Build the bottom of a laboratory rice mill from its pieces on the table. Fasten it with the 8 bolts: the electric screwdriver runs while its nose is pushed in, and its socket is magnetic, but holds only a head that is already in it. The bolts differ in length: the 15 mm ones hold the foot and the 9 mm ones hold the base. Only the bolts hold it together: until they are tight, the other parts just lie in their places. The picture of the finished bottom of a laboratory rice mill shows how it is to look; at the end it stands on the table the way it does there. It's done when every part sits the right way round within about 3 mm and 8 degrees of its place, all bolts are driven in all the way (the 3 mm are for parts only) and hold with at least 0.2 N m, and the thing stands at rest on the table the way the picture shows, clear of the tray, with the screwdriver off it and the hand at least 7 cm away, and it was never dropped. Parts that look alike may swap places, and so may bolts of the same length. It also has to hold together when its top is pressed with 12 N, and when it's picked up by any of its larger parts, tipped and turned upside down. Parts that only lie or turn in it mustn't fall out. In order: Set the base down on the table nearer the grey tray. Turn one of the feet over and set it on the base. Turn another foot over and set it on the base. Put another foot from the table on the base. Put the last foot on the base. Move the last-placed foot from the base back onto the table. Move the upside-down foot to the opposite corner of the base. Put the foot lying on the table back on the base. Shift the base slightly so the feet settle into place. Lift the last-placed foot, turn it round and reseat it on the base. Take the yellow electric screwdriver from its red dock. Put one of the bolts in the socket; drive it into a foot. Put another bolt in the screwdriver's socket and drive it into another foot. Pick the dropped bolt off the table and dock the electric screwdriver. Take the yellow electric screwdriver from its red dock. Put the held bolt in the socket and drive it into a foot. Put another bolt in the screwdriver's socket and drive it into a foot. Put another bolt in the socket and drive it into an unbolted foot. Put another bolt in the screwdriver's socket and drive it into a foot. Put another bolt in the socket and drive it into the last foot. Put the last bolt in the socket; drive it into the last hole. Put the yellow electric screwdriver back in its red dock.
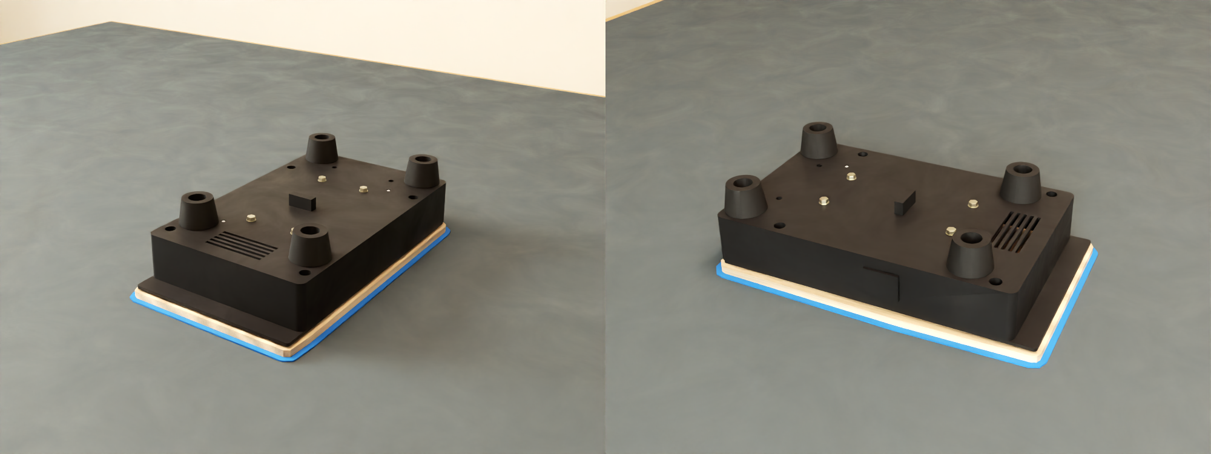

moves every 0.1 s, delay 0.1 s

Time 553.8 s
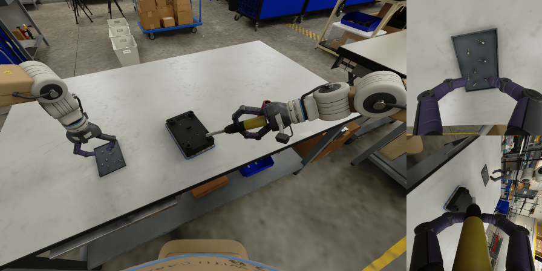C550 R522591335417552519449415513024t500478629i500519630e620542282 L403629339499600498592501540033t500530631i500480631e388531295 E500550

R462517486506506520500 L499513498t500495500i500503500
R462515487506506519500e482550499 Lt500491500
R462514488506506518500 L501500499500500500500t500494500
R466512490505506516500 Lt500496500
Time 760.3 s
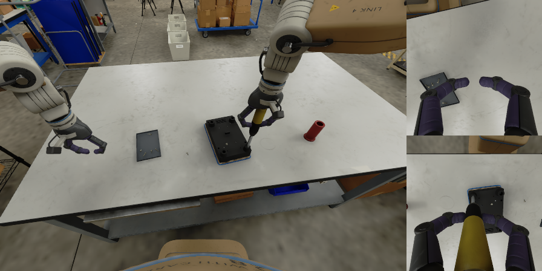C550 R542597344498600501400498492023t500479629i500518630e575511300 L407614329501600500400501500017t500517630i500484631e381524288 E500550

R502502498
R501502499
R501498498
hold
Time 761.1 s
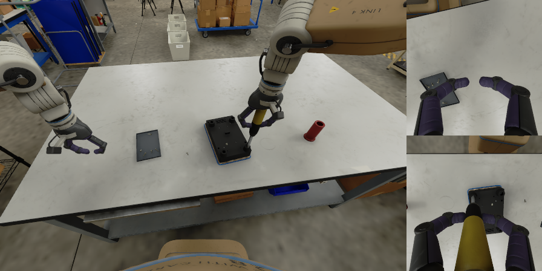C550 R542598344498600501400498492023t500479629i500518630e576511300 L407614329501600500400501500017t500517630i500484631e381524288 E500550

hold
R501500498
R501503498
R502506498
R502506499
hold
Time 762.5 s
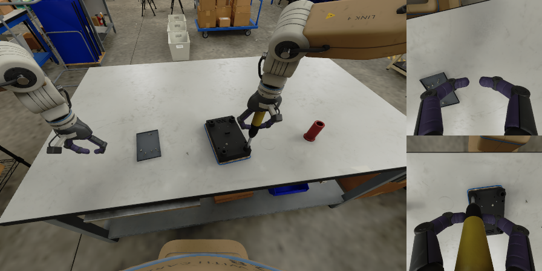C550 R542600344498600502400498492023t500479629i500518630e576513301 L407614330501600500400501500017t500517630i500484631e381524288 E500550

hold
hold
hold
hold
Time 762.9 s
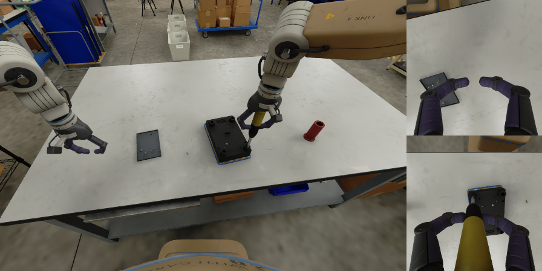C550 R542600344498600502400498492023t500479629i500519630e576513301 L407614330501600500400501500017t500517630i500484631e381524288 E500550

R501506498
hold
hold
hold
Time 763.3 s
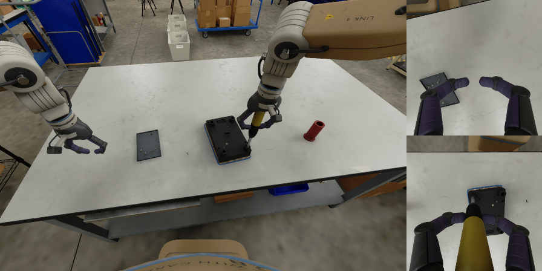C550 R542601344498600502400498492023t500479629i500519630e576513302 L407614330501600500400501500017t500517630i500484631e381524288 E500550

R502506498
hold
hold
hold
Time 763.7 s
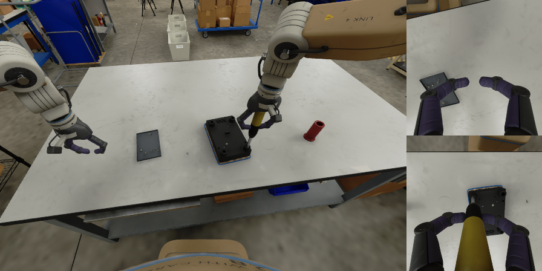C550 R542601344498600502400498492023t500479629i500519630e576513302 L407614330501600500400501500017t500517630i500484631e381524288 E500550

R502506497
hold
hold
R501506498
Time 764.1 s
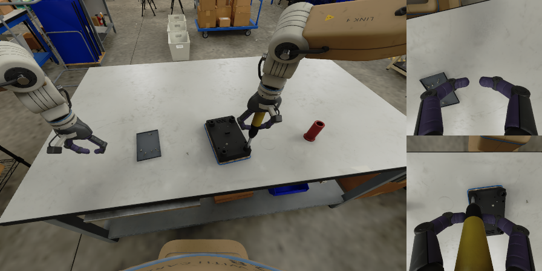C550 R542601344498600502400498492023t500479629i500519630e576513302 L407614330501600500400501500017t500517630i500484631e381524288 E500550

hold
hold
R502506497
hold
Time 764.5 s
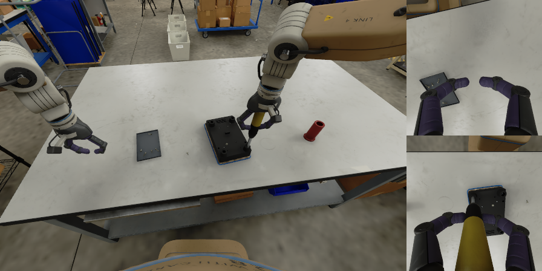C550 R542601344498600502400498492023t500479629i500519630e576513302 L407614330501600500400501500017t500517630i500484631e381524288 E500550

R502506498
hold
hold
R502506497
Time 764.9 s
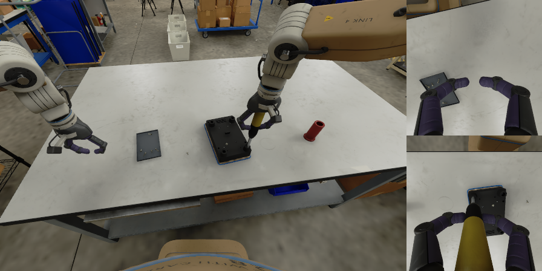C550 R542601344498600502400498492023t500479629i500519630e576513302 L407614330501600500400501500017t500517630i500484631e381524288 E500550

hold
R502506498
hold
R501506498
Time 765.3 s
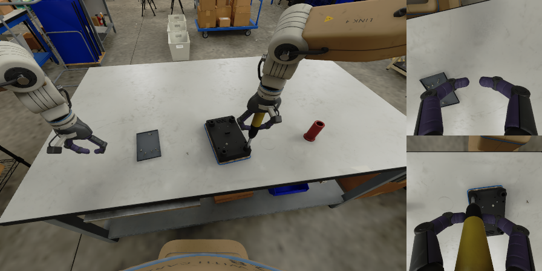C550 R542601344498600502400498492023t500479629i500519630e576513302 L407614330501600500400501500017t500517630i500484631e381524288 E500550

hold
R502506497
hold
hold
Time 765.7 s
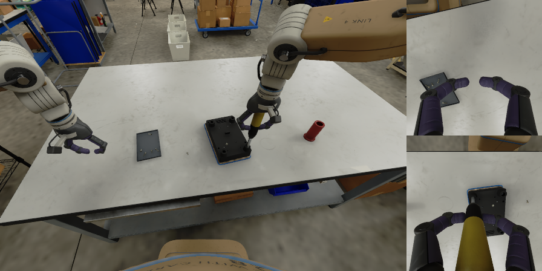C550 R542602344498600502400498492024t500479629i500519630e576514302 L407614330501600500400501500017t500517630i500484631e381524288 E500550

R502507498
hold
R502506497
hold
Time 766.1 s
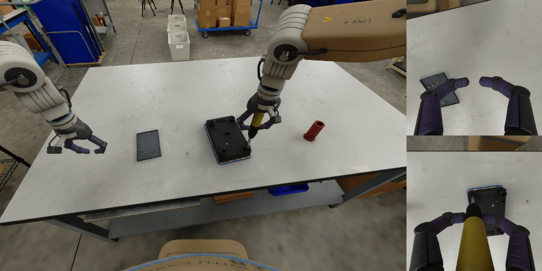C550 R542602345498600502400498492024t500479629i500519630e576514302 L407614330501600500400501500017t500517630i500484631e381524288 E500550

hold
hold
hold
Re506546510
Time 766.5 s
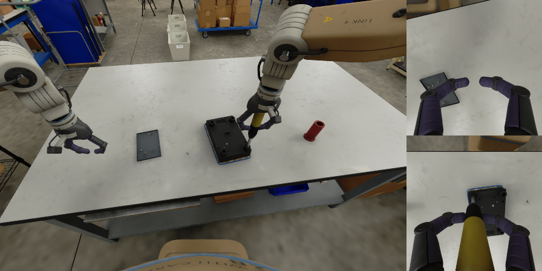C550 R542602344498600502400498492024t500479629i500519630e576514302 L407614330501600500400501500017t500517630i500484631e381524288 E500550

hold
Ri500470479
Ri500471481
hold
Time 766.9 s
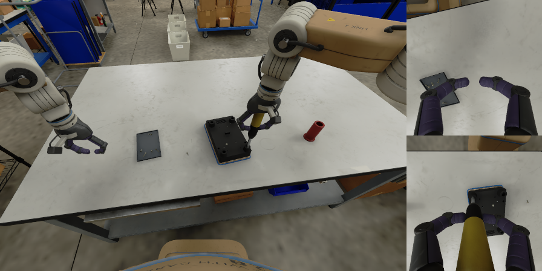C550 R542602344498600502400498492024t500479629i500519630e578524304 L407614330501600500400501500017t500517630i500484631e381525288 E500550

hold
Ri500471481
hold
hold
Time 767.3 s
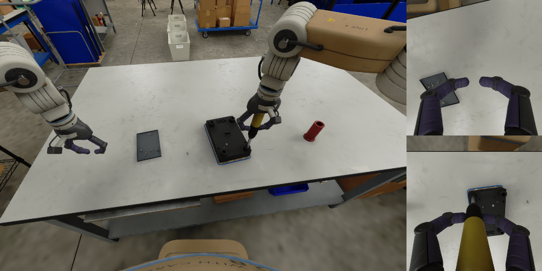C550 R542602344498600502400498492024t500479629i500519630e578524304 L407614330501600500400501500017t500517630i500484631e381525288 E500550

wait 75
R501504498
R501502498
R501499498e496495500
R501495498499500500500
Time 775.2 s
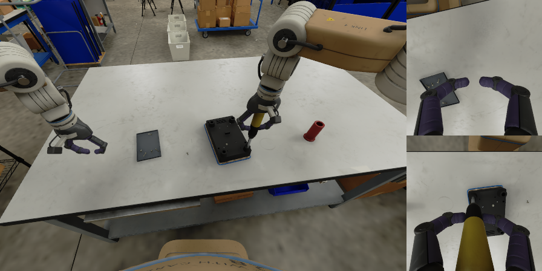C550 R542602344498600501400498492024t500479629i500519630e578524304 L407614330501600500400501500017t500517630i500484631e381525288 E500550

R501493498
R501492498e494492498
R501486498t500519488
R501481498e494484497
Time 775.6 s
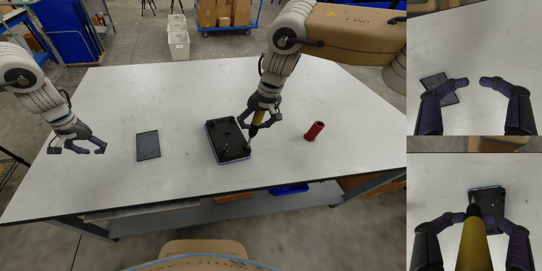C550 R542599344498600501400498492023t500479630i500519630e576520303 L406614329501600500400501500017t500517630i500484631e381524287 E500550

R501478498e492480496
R501479498
R501483498e493487496
R501488498
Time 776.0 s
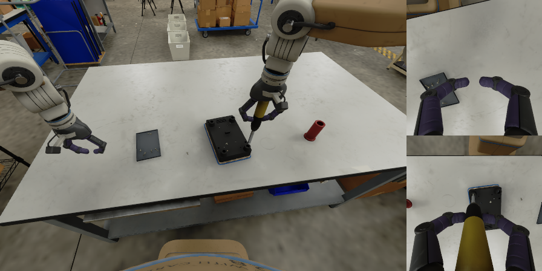C550 R542590344498600501400498492023t500479629i500519630e576513301 L407613329501600500400501500017t500517630i500484631e381524287 E500550

hold
R502497498
hold
R501498498
